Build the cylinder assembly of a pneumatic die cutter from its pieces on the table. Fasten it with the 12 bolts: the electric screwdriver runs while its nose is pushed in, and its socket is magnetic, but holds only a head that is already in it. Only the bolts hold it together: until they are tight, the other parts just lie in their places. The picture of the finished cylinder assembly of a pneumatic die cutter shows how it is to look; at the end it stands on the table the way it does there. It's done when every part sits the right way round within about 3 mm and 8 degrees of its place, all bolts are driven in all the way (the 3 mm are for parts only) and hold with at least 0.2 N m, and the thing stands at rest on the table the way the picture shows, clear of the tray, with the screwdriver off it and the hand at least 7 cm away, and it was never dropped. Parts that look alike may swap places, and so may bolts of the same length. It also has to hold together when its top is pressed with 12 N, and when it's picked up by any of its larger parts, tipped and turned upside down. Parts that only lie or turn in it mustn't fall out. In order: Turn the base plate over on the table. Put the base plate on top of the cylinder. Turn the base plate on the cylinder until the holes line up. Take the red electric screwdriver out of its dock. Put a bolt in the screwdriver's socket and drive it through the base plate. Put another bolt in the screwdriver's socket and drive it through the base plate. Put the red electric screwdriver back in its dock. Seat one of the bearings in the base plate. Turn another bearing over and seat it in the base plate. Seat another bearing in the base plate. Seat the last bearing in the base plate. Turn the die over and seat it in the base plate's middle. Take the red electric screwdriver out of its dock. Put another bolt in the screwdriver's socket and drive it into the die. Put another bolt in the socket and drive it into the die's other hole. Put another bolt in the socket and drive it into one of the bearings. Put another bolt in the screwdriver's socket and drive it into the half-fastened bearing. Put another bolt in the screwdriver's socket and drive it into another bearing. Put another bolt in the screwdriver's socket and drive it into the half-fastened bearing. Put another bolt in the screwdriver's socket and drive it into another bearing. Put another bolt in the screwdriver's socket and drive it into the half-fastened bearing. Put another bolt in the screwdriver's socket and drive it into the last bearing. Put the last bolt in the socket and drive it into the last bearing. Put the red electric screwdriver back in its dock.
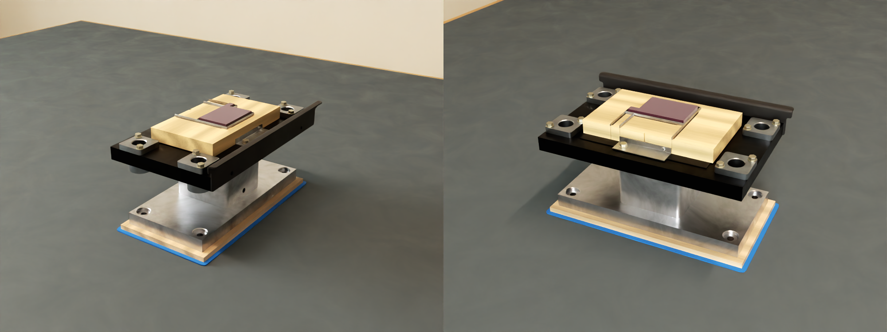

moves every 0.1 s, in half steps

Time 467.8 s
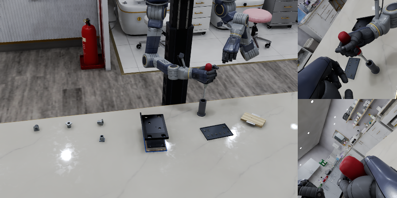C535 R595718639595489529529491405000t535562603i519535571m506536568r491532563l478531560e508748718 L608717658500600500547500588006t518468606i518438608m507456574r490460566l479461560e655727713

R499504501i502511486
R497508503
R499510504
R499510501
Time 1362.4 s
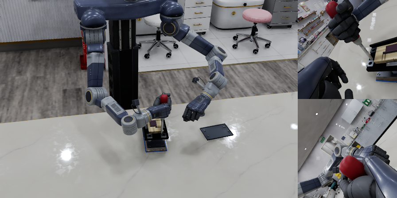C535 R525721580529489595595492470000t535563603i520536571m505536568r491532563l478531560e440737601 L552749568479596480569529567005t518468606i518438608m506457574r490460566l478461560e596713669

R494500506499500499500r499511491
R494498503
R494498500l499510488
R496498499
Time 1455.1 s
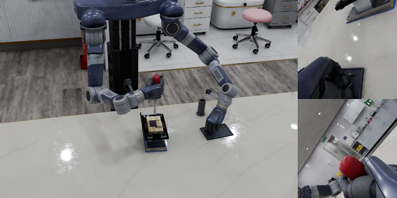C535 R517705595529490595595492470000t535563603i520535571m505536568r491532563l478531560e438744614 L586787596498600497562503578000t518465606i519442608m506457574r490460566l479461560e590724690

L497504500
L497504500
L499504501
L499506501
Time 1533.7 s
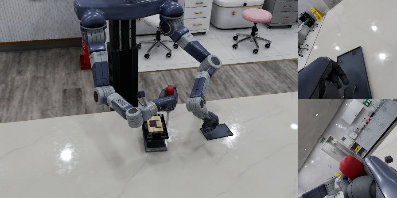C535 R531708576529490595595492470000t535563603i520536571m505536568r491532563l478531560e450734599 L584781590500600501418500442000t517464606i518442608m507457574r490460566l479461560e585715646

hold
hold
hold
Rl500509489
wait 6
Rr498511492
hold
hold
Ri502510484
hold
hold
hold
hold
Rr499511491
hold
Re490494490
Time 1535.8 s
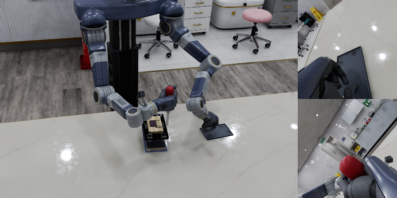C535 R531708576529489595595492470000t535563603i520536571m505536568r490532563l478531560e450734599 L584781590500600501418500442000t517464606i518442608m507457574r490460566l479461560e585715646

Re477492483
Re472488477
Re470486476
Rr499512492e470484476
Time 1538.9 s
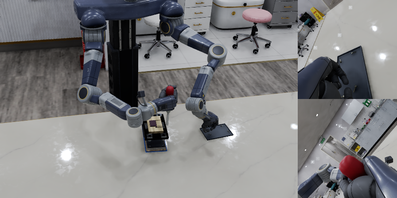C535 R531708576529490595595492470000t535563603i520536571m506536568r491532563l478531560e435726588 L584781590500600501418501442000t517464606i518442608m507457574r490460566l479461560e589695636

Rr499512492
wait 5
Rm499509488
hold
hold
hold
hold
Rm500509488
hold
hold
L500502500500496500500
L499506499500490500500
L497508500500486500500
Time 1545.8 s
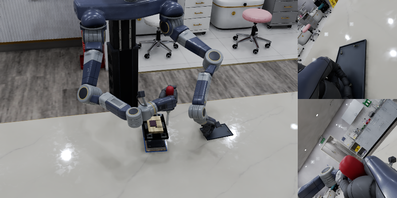C535 R531708576529490595595492470000t535563603i520536571m505536568r491532563l478531560e435726588 L583787589500600501434501425000t518461605i519447607m507456567r490460560l479460554e584702634

L500486503m500499499l500499499
L500486503t500497499i501503499r499498499
Rm501509488 L500486503t500496499i501504498m500499499l500499499
Lt500496498i501505497m500500498r500499498
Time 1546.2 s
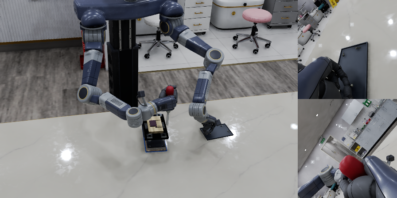C535 R531708576529490595595492470000t535563603i520536571m506536568r491532563l478531560e434726588 L583784589500600501434501425000t518460606i519447608m507455565r490458558l479459553e585700634

Lt500495498m500500498r500499498l500499499
Lm500500498l500499499
Ll500499499
Lr500499499
R500498500500500500500 L499496501
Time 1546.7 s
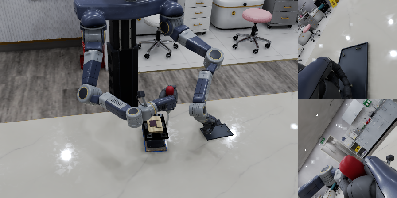C535 R531708576529489595595492470000t535563603i520536571m506536568r491532563l478531560e434726588 L583784589500600501434501425000t518460606i519447608m507455563r490457556l478458551e585700634

R501498493504504501500m500509488 L499486501
R509500480510508501500 L496476499496504501500
R518504462521514504500 L489470497489510506500
R528506446530520507500 L482468493480516511500
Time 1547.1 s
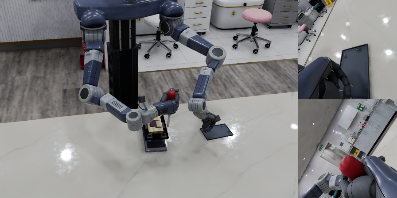C535 R534708569537478591593499462000t535563603i520536571m506536568r491532563l478531560e436726588 L581779588497600495430495429000t518460606i519447608m507455563r490457556l478458551e588698636

R536504436535524507500 L477470491472524517500e540476543
R537502432540526506500 L472474491466532520500
R540504429541526507500m499509488 L465482490460538523500i501506497
R543506429542526509500 L458486489455540525500
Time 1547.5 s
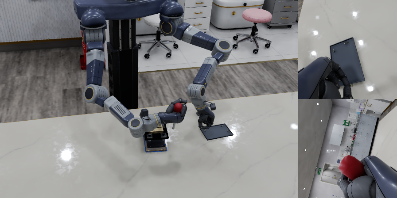C535 R544709552553456572584517448000t535563603i520536571m505536568r491532563l478531560e441726589 L574774585478593472418466453000t518460606i519447608m507455563r490457556l478458551e597694649

R545504429541528507500 L456486487453540527500e534508585
R545504429541528507500e540504509 L455484486453540527500
R541504436538526507500 L458482486456540527500i501505496
R531504449533520507500r499511491 L460482486458538525500
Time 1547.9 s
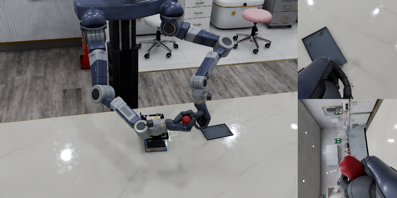C535 R553710537567441545572537441000t535563603i520536571m505536568r491532563l478531560e449727590 L564770581449573454420441494000t518460606i519448608m507455563r490457556l478458551e603698667

R520498466521514504500 L462486487459538524500e503522568
R511496480511510503500 L459490487459538524500
R504496493506506503500m500509488 L456492484455540525500e497512540
L458492483458540525500
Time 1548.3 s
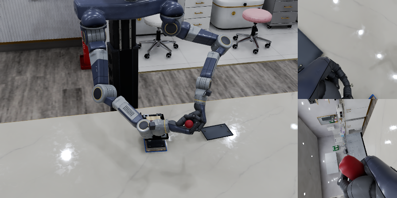C535 R556710532570438536568543441000t535563603i520535571m505536568r491532563l478531560e451726590 L553767577424546454437432537000t518460606i519448608m507455563r490457556l478458551e603702679

L469492486466530520500
L480494486472522514500
Rm501509488 L483496489477518511500
L486494491483514508500e462580527
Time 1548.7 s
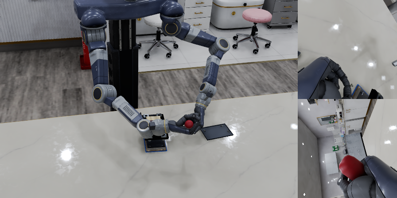C535 R556710532570439536568543441000t535563603i520535571m506536568r491532563l478531560e451726590 L549765574413528460452435559000t518460606i519448608m507455563r490457556l478458551e601706682

R497496503 L489494494489510506500
hold
Rr498512492 Lt500496498
hold
hold
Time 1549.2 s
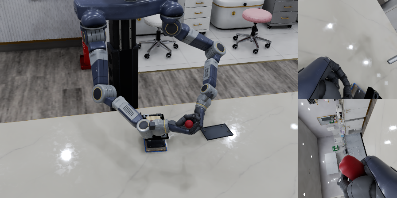C535 R556710532570439536568543441000t535563603i520536571m506536568r490532563l478531560e451726590 L548764574411525462455436563000t518460606i519448608m507455563r490457556l478458551e597714684

hold
Rm500509487 Lt501492496i502509494m500500501r500501500
Lt502487492i503513490r500501501l501501501
Lt502485490i503515488l500501500
Ri503510484 Lt502484490m500500499r500499500
Rr499511492 Li503516488l500500499
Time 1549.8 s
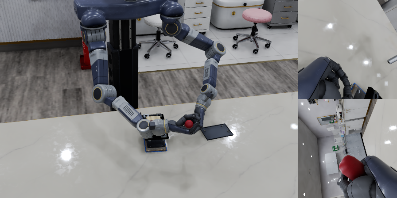C535 R556710532570439536568543441000t535563603i520535571m506536568r490532563l478531560e451726590 L548764574411525462455436563000t518460606i520448608m507455564r490458557l478459551e597714684

Li503516488r499499499
hold
Rm499509488 Lm500499500l500499500
hold
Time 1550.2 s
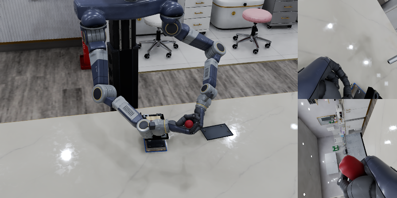C535 R556710532570439536568543441000t535563603i519536571m506536568r491533563l478531560e451726590 L548764574411525462455436563000t518460606i519448608m507455563r489457556l478458551e597714684

hold
Rm500509488
Ri502510484
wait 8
Rr500512492
Ri501510484m501509488
hold
hold
hold
Rr498511491
Ri503510484
hold
Rm500509489
Lt502485491
hold
hold
R497500506501500501500 L497498500499498499500i504516487
R497502511 L497496500
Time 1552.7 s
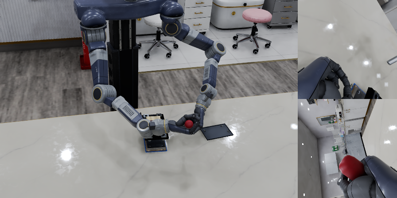C535 R556711533571439535568544441000t535563603i520535571m506536568r491532563l478531560e451726590 L548764573411526461454437562000t517460606i519448608m507455563r489457556l478458551e597714684

R496510521501502504500m499509488 L497494497499496499500
R499520530499504507500 L496490493497492497500
R501530535500506508500r499512492 L496490490497490497500
R501530538501506507500 L497490492494490497500
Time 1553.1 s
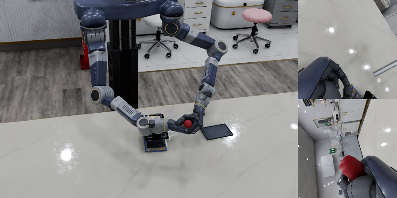C535 R557716539575442532564547439000t535563603i520536571m505536568r491532563l478531560e448731594 L548763571414526456450439561000t517460606i519448608m507455563r489457556l478458551e599710682

R500526534500504506500 L497490494496492499500
R501518527 L496492499499496499500
R500512517 L497496500499498499500
R500506511m500509489 Le503496494
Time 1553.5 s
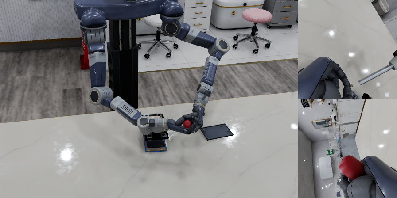C535 R557721543576443532562548438000t535563603i520536571m505536568r491532563l478531560e446735599 L548762570416526453447440560000t517460606i519448608m507455563r489457556l478458551e600708681

hold
L496498501
Rm501509488
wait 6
Rm500509488l501509489
hold
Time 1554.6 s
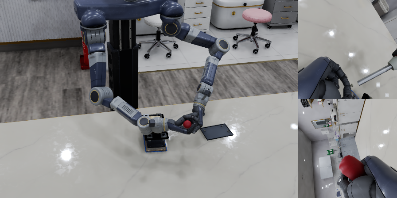C535 R557721544576443532562548438000t535563603i520536571m505536568r491532563l478531560e446735599 L548762570416526453447440560000t517460606i519448608m507455563r489457556l478458551e601707681

hold
hold
hold
hold
Rl500509489
hold
Rm499509488
hold
hold
Li504516486
Rm500509488r498511491
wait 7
Rm501509488
Rr499512492
hold
L496496499
L496494496
Rm500509488 L494490494
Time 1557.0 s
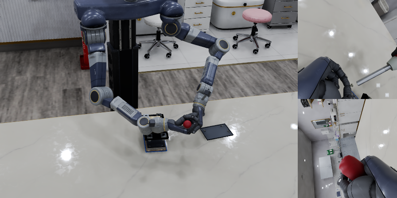C535 R557721544576443532562548438000t535563603i520536571m506536568r491532563l478531560e446735599 L547761570416526453447440561000t518460606i519448608m507455563r489457556l478458551e601707680

L493486496
L494488497
L496492499
L497496497
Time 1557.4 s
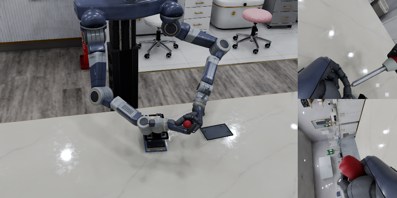C535 R557721544576443532562548438000t535563603i520536571m506536568r491532563l478531560e446735599 L547760569416526453447440560000t518460606i519448608m507455563r489457556l478458551e601706679

L496498499
Lt502485492
hold
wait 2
R497498503501502501500 Li504517486
